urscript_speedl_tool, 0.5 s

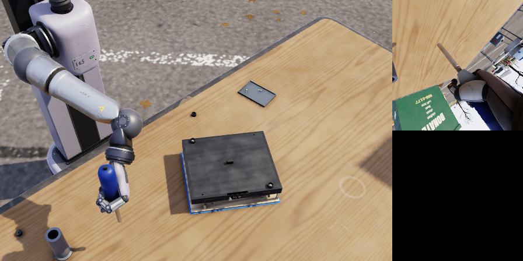R -212 794 438, -74 31 -60, 67 43 -60, 0, tips 32 50 88, 17 31 67, 5 30 66, -8 26 62. Base. Camera 1788, 1 77 64, 100 -1 0

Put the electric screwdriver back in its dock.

speedl(in_tool([-0.008, -0.107, 0.154, 0.00, 0.00, 0.00]), a=5)
rq_move(255)
set_thumb([0.000, 0.000, 0.000])
set_index([0.000, 0.000, 0.000])
set_middle([0.000, 0.000, 0.000])
set_ring([0.000, 0.000, 0.000])
set_base([0.000, 0.000, 0.000])
